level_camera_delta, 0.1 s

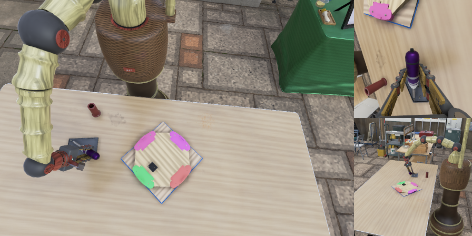R -358 899 250, 19 89 41, -30 45 -84, 34. Base. Camera 959, 7 89 45, 100 -8 0

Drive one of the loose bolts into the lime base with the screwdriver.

R495501502500500500487
